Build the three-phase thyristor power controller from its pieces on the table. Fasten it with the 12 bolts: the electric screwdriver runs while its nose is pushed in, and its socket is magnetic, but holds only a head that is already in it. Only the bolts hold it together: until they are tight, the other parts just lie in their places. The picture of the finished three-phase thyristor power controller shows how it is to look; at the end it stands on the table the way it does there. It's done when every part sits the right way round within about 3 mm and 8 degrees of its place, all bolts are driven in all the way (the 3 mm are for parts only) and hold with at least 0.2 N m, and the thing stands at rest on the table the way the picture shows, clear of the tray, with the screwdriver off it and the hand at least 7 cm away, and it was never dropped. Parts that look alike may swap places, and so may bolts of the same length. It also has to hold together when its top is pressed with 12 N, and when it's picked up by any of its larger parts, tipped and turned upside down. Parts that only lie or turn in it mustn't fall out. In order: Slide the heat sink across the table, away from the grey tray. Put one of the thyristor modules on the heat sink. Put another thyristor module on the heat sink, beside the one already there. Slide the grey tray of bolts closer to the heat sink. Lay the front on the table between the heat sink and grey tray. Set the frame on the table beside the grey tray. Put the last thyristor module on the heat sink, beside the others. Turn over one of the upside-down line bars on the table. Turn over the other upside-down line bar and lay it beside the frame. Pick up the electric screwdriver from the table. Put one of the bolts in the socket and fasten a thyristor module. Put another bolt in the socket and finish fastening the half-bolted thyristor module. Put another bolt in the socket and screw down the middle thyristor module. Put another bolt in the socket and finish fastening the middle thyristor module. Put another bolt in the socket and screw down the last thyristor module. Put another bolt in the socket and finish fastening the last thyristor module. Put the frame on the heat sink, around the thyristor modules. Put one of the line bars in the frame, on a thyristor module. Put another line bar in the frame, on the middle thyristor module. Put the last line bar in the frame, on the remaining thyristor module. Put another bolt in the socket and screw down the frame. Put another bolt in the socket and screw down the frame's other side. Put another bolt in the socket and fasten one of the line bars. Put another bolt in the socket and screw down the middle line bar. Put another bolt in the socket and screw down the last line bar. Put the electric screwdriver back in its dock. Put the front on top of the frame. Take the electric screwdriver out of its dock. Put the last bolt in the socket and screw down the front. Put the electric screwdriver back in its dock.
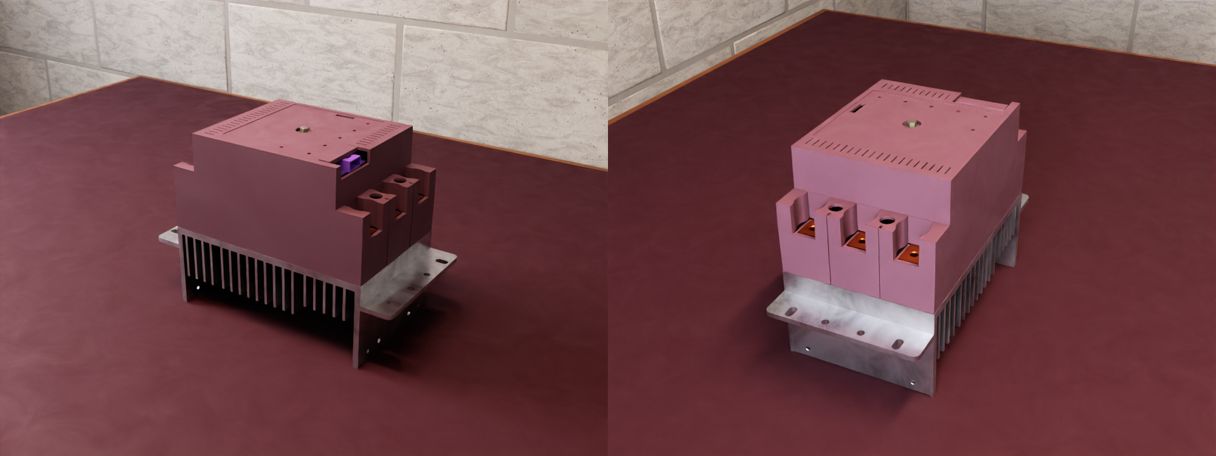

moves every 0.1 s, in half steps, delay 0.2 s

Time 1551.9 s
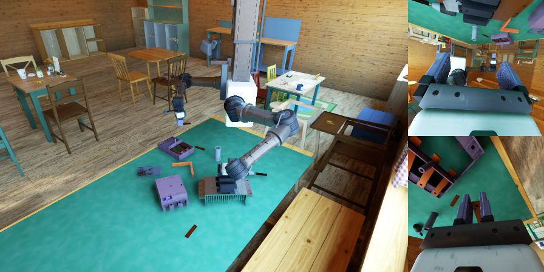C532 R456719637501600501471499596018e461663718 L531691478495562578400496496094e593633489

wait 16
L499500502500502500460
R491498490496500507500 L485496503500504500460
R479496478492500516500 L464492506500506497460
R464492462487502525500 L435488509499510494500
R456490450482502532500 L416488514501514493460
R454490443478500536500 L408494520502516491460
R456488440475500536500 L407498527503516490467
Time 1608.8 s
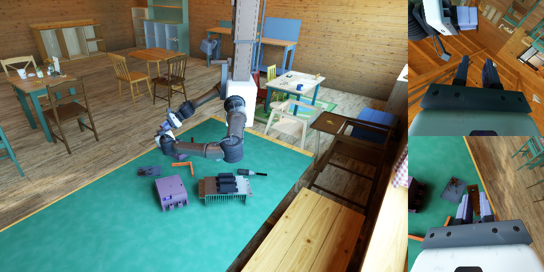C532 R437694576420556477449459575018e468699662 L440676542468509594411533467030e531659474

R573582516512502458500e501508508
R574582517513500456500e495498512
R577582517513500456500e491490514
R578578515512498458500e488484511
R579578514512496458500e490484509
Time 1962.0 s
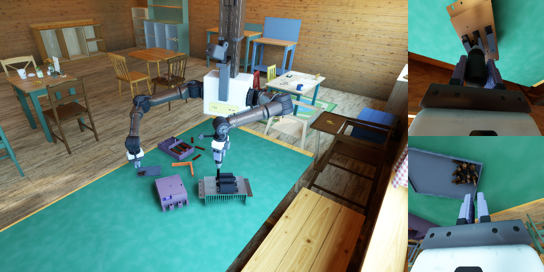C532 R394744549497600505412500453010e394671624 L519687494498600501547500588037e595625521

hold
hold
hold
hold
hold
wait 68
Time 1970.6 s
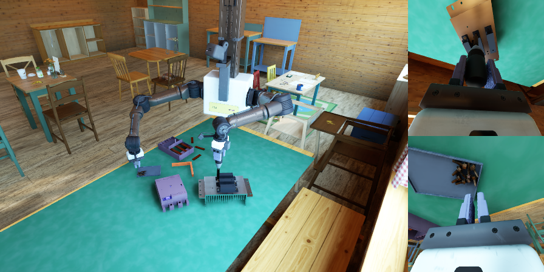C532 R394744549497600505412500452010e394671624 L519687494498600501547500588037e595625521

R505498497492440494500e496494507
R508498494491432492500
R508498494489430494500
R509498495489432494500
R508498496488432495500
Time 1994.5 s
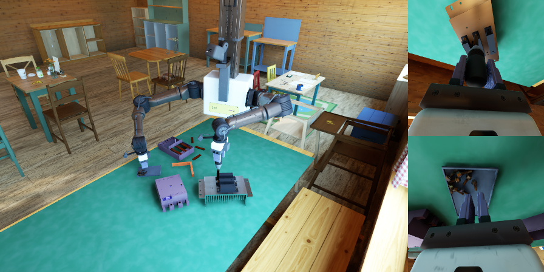C532 R406749552505600503468499595010e394673627 L518689495499600501547499588037e595626521

R498520496
R498516496
R501512498
R502510501
hold
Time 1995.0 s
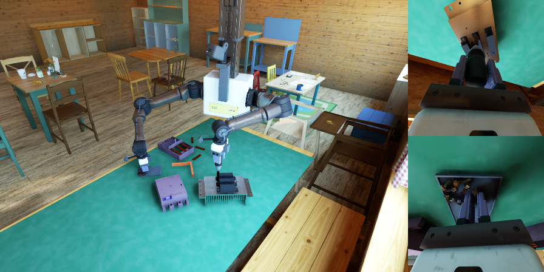C532 R405755551505600502468499595011e395677625 L518691495499600501547499588037e595627520

hold
hold
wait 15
L501500498498500499500
hold
L501502498
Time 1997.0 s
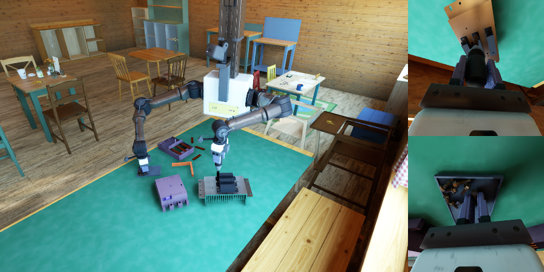C532 R405755551505600502469499595010e395677625 L518691495499600501547499588037e595627520

L503504500
L502506501
L502508501
hold
hold
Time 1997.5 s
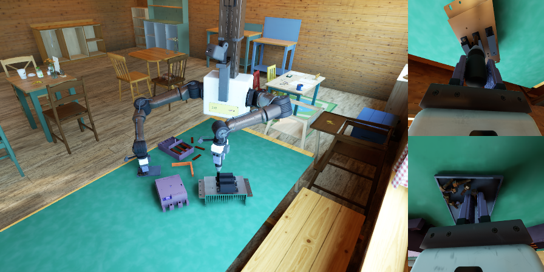C532 R405755551505600502469499595010e395677625 L519692495499600500547500588037e595628520

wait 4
R503504500500500500490 L500500500
L500504500
L500510500
R500504503501500498500 L503514500
L503516500
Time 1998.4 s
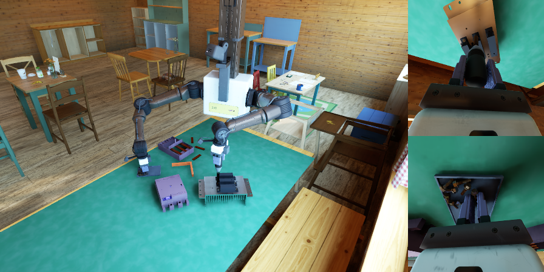C532 R406755551505600502469500595006e395677625 L518693495500600500547500588037e594628520

L503512500
hold
L502510501
Le497498500
hold
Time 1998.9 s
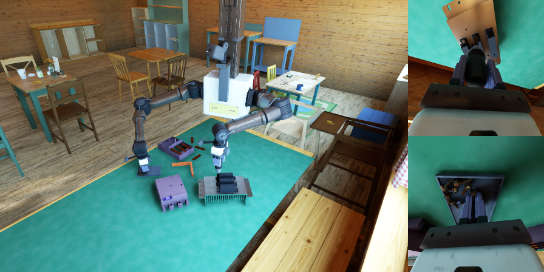C532 R406755551505600502469500595004e395677625 L519695494499600501547500588037e595630520

hold
L502510501
R500502503
R500490503 L502510501
R500472503
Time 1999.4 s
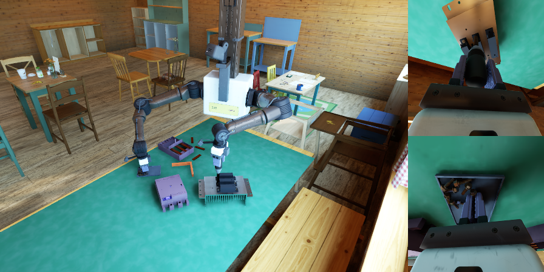C532 R406755551505600502469500595004e395677625 L519696494499600501547500588037e594629520

R499444502 L502510501
R500428503
R500448503e492472509
R500480503 L502510501
hold
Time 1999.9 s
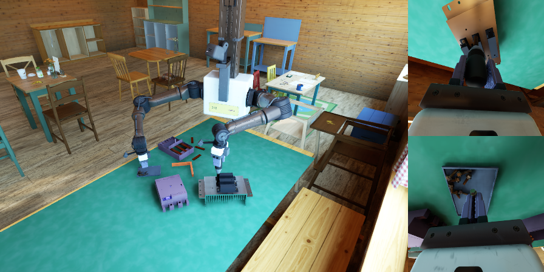C532 R406746551505600502469500595004e393673628 L519696495499600501547500588037e594629520

L502512501
hold
hold
hold
L503510500
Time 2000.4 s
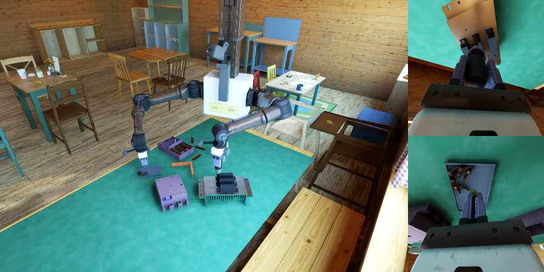C532 R406743552505600502469500595004e393671628 L519696495499600501547500588037e594629519

hold
hold
hold
hold
L502510501
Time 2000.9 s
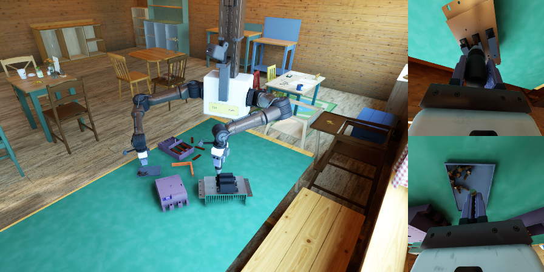C532 R406743552505600502469500595004e393671628 L519696494499600501547500588037e594629519

hold
L500510500
hold
L502510501
L502510501
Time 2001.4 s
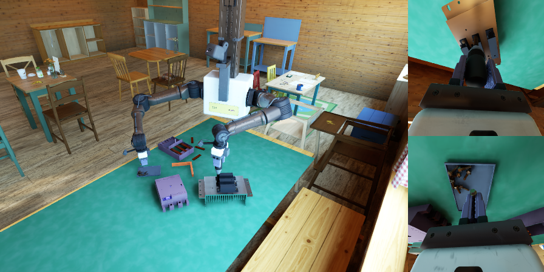C532 R406743552505600502469500595004e393671628 L519697494499600501547500588037e594630519

hold
hold
hold
hold
hold
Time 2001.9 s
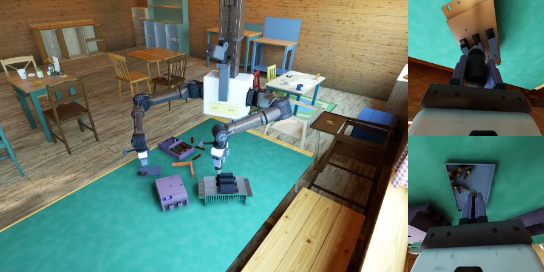C532 R406743552505600502469500595004e393671628 L519697495499600501547500588037e594630519

hold
hold
L500510500
hold
hold
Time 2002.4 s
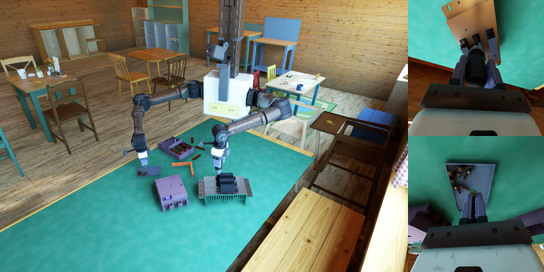C532 R406743552505600502469500595004e393671628 L519697495499600501547500588037e594630519

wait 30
L503502500
L503488500
L501464498
L498428499e501464511
L498412499
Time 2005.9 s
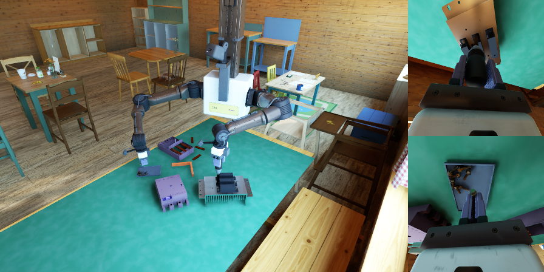C532 R406743552505600502469499595004e393671628 L519696495499600501547500588037e594629519

L498444499
hold
hold
R500500500
hold
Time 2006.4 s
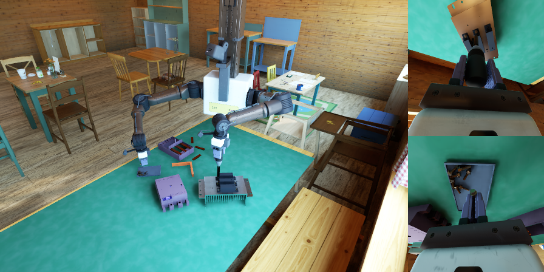C532 R406743552505600502469499595004e393671628 L519683495500600501547500588037e595623521

hold
hold
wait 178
R500494500 L500492500
R500482500e500482500 L500478500e499478502
R498464499e500464500 L500462497e499460502
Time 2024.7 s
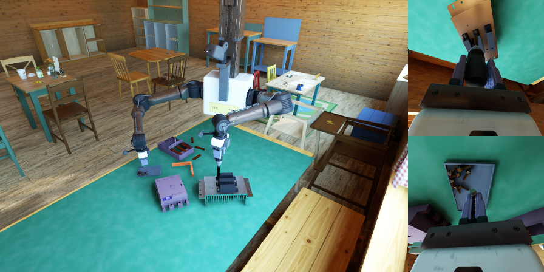C532 R406743552505600502469499595004e393671628 L519683495500600501547500588037e595623521

R500450497e501448498 L500450497e499448502
R500444497e501442498 L498444499e500444500
R500440500e500438500 L500436500e500436500
R500438500e502438501 L500434500e500434497
R500442500e503440500 L500440500e501438496
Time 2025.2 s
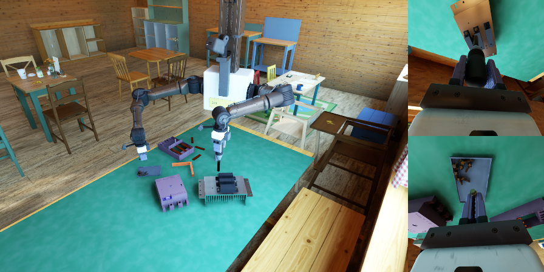C532 R406731552505600502469500595004e393661628 L519672494500600500547500588037e595614522

R498452499e503450500 L500450500e501448493
R500466500e504464501 L500464500e501460493
R500482500 L500480500
R500494500
hold
